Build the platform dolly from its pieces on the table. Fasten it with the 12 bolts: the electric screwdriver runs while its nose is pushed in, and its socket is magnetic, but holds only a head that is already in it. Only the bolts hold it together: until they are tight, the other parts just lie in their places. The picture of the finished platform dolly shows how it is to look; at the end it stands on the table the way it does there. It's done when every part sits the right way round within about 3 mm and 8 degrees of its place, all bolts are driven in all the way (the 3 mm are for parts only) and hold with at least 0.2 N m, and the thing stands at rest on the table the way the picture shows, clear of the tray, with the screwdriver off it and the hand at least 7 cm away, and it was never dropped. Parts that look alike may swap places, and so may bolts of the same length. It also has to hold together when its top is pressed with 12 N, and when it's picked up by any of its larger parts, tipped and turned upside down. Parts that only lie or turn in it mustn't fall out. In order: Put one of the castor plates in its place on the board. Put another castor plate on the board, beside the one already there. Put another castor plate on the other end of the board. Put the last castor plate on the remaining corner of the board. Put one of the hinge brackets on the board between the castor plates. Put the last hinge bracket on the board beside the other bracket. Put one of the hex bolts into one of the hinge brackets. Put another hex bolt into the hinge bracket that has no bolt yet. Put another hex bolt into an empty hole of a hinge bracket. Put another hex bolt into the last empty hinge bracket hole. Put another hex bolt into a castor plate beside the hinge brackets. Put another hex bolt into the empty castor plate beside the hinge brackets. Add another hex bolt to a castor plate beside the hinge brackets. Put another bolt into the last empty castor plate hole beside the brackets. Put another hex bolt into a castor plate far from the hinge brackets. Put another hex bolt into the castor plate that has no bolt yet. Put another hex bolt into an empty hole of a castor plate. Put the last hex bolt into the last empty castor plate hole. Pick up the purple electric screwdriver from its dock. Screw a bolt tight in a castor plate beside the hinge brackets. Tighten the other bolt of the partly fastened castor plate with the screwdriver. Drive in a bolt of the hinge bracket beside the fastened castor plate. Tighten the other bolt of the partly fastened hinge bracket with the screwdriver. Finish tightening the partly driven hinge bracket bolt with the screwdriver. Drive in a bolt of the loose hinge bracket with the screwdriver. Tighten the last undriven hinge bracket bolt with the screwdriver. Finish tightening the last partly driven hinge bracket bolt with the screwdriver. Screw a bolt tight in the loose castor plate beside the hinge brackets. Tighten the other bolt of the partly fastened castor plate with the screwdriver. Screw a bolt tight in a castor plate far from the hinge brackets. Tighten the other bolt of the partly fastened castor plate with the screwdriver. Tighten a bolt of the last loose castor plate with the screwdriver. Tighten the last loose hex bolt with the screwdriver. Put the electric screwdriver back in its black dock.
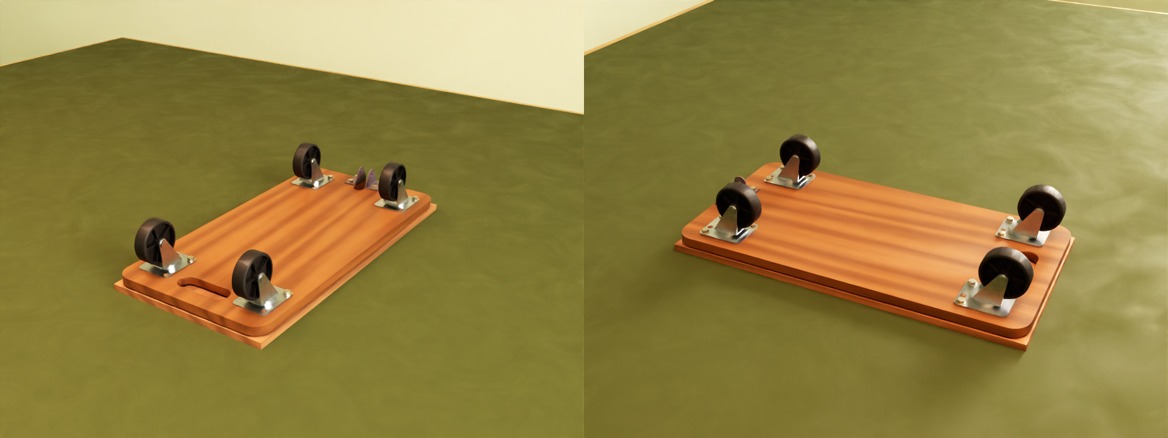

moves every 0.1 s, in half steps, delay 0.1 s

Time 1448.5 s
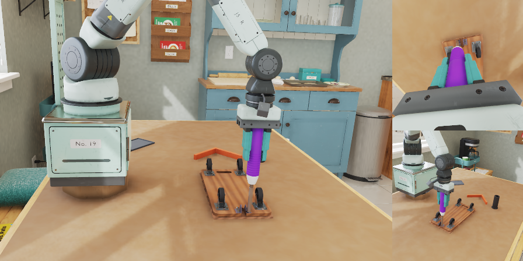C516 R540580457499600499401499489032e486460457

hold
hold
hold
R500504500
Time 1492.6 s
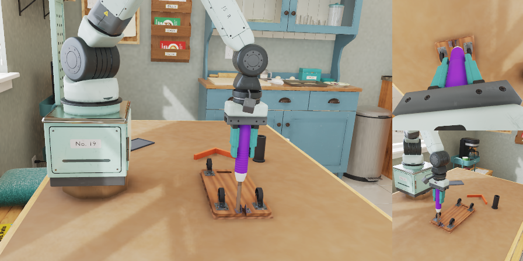C516 R532578457500600499401500489031e481455459

R496500502
R498498501
R500496500
R503494496
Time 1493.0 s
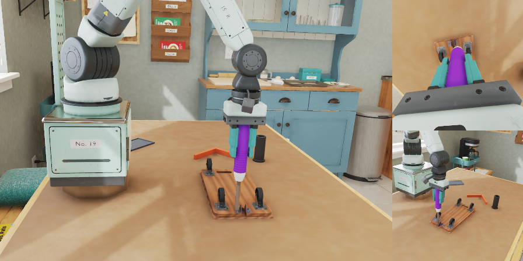C516 R531578457500600499401500489031e481455458

R505494496
hold
R504500498
hold
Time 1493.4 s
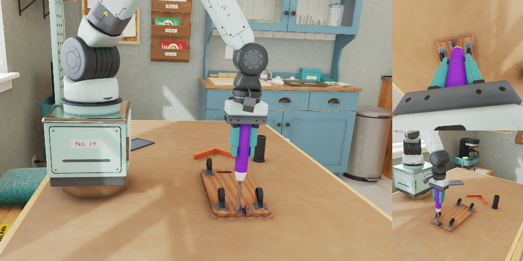C516 R532577456500600499401500489031e481455458

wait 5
R500500500
R500504500
R500506500
R500508500
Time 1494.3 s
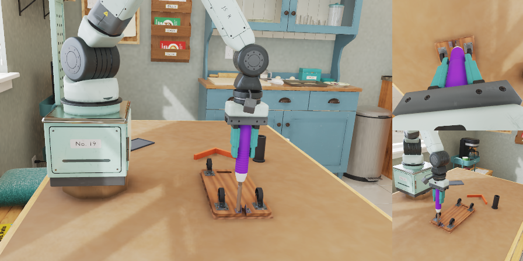C516 R532578456500600499401500489031e481456458

hold
hold
hold
hold
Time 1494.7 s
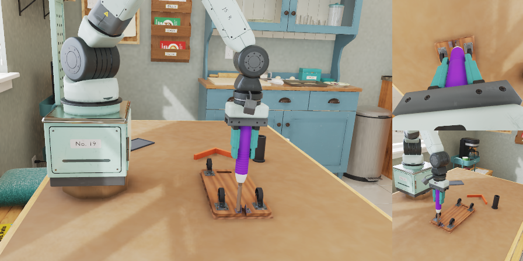C516 R532579456500600499401500489031e481456458

R500504500
hold
hold
R499504498
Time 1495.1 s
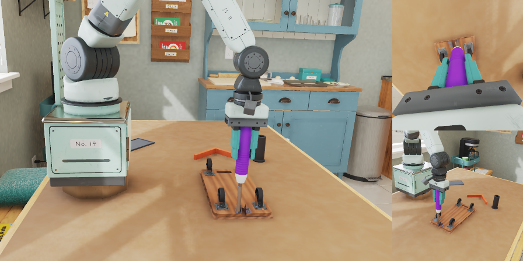C516 R532579456499600499401499489031e482456458

R499506498
hold
hold
hold
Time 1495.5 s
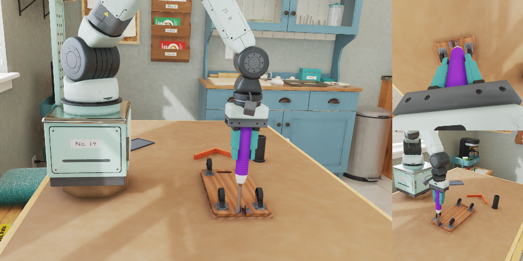C516 R532579456500600500401499489031e482456458

hold
R500506500
hold
hold
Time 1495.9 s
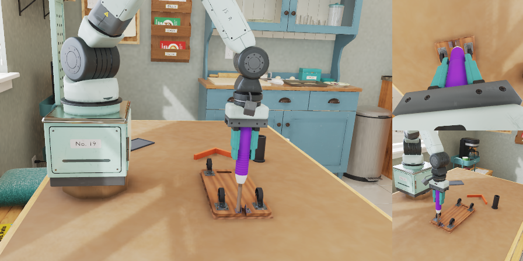C516 R532579456499600500401499489031e482457458

hold
hold
hold
hold
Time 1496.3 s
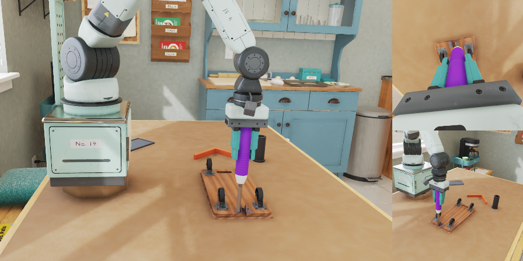C516 R532579456499600500401499489031e482457458

hold
hold
hold
R499506498
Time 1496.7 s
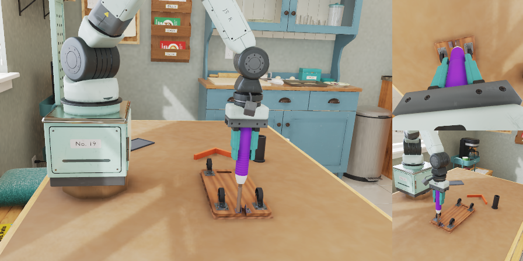C516 R532579456499600500401499489031e482457458

hold
hold
hold
R500506500
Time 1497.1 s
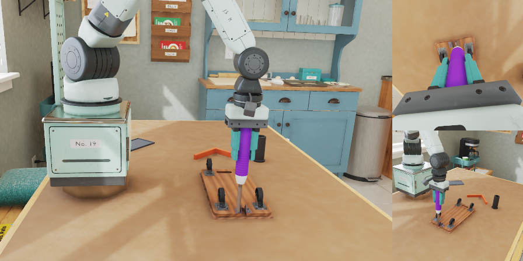C516 R532579456499600500401499489031e482457457

hold
hold
hold
hold
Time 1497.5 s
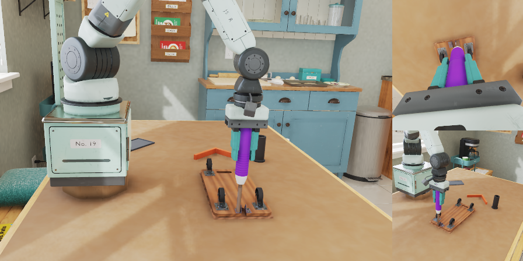C516 R533580456499600500401499489031e482457457

hold
hold
R500506500
hold
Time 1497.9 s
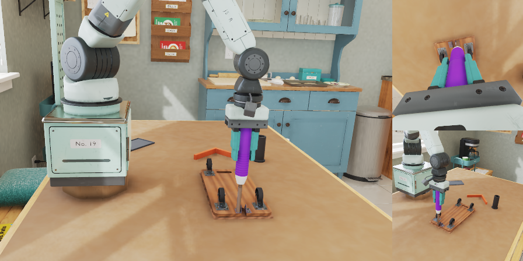C516 R533580456499600500401499489031e482457458

hold
hold
R499506498
hold
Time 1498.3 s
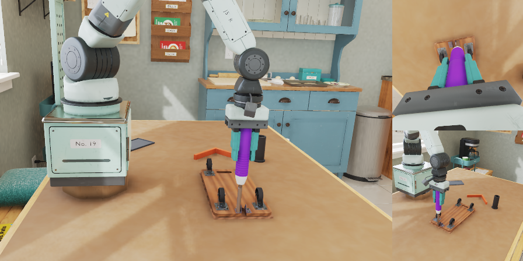C516 R532580456499600500401499488031e482457457

hold
hold
hold
hold
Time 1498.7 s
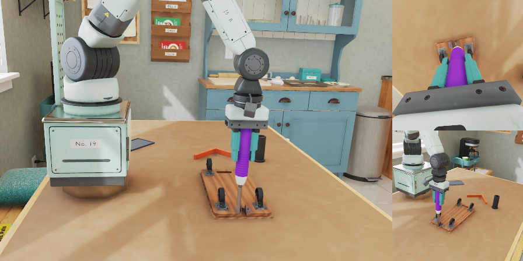C516 R532580456499600500401499489031e482457457

hold
hold
hold
hold
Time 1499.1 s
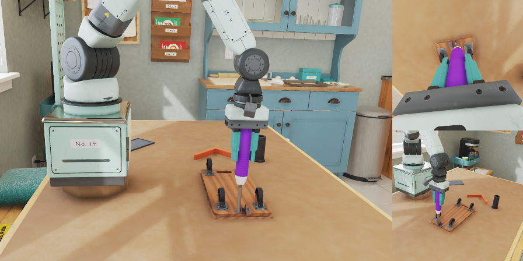C516 R532580456499600500401499489031e482457457

hold
hold
hold
hold
hold
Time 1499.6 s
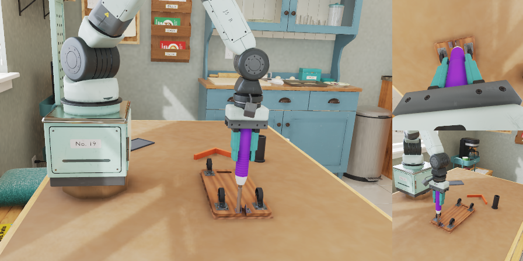C516 R532580456499600500401499489031e482457457

hold
hold
R495504504496500497500
R486502513489500492500
R481500520482500486500
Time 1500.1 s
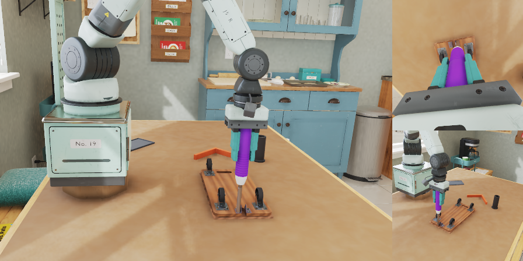C516 R532580457501600498401501489031e482455461

R479502521482500486500
R479506521482500486500
R481506520483500488500
R481506520483500488500
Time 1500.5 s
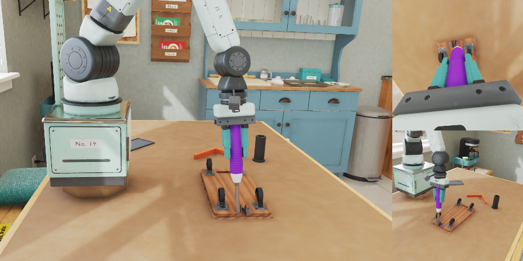C516 R527580462514598483401512488032e482450479

R483508519486502489500
R485508519487502491500
R486510518488500493500
R488508517489500492500
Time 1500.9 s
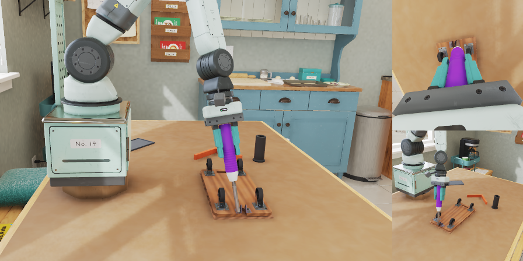C516 R525581466521594474403519487031e485452505

R487506515489500492500
R490502511492500493500
R491496509495500494500e493522563
R494494505496500497500
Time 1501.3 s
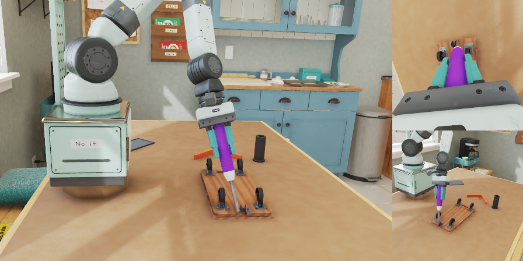C516 R522582468528590467404524485031e485459525

R498494501
hold
R500498500499500498500
hold
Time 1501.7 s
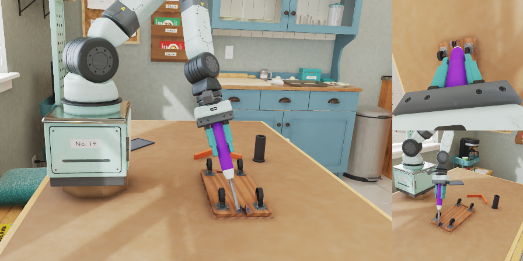C516 R522581469528590466404525485031e484460527

hold
hold
hold
hold
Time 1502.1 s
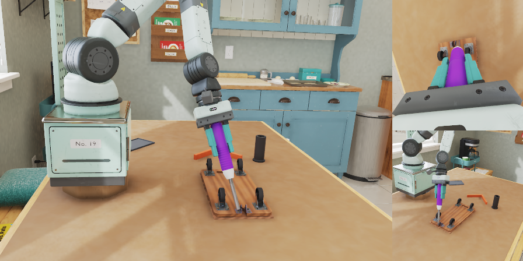C516 R522581469529590466404525485031e484460528

hold
hold
hold
hold
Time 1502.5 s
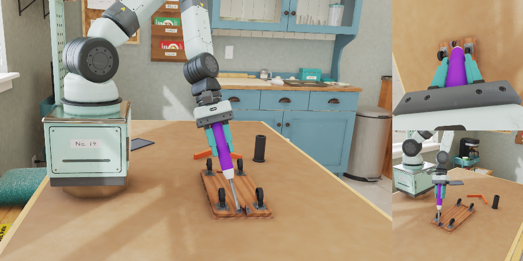C516 R522581469529590466404525485031e484460528

hold
hold
hold
hold
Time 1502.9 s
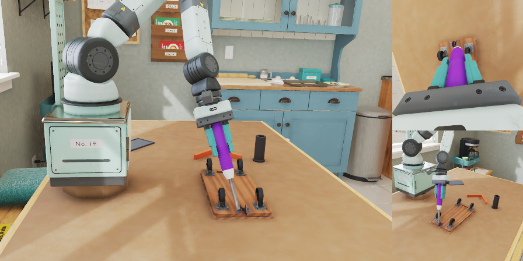C516 R522581469529590466404525485031e484460528

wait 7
R500498500501500502500
R501494497504500505500
R502492495507500505500
R503494492509500509500
R507490492510500511500
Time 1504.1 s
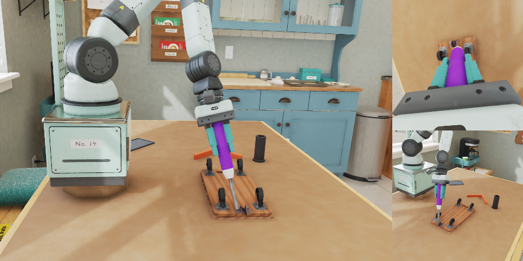C516 R522581468526592469404522486032e484454515

R512486488511500508500
R512486488511500508500e482472375
R512484488511500508500
R518482487513500509500
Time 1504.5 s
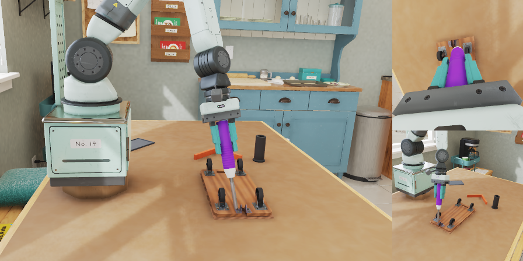C516 R524578465518596477402515488031e481448489

R519484484517500512500
R521486483518500514500
R523488484519500515500e498516428
R524494486521500516500
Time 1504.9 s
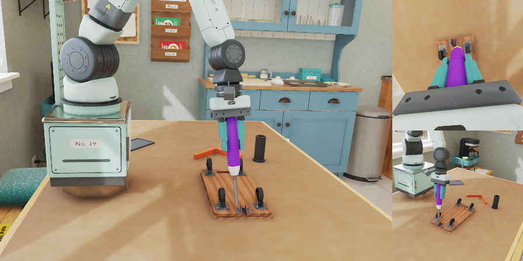C516 R528575462509599487401508489031e478449470

R523498487520500515500
R514502489511500510500
R506504495
R502504499
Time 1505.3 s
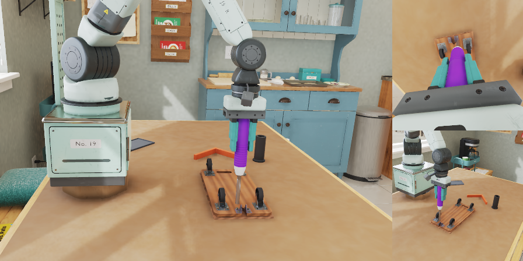C516 R532575460499600499401499489031e480454461

R500502500
R501500502502500499500
hold
R500498500500500500500
